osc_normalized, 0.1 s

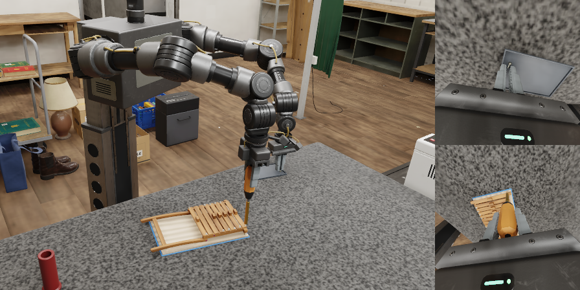R 642 -194 204, -2 -3 -100, 78 -62 0, 31. L 576 254 18, 1 0 -100, -59 -81 -1, 8. Base. Camera 1051 -1158 829, -43 79 -44, 86 50 5

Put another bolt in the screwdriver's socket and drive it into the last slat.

[-0.006, -0.002, -0.001, 0.000, 0.000, 0.000, 1.00, 0.000, 0.000, 0.000, 0.000, 0.000, 0.000, 0.70, 0.000, 0.000, 0.000]
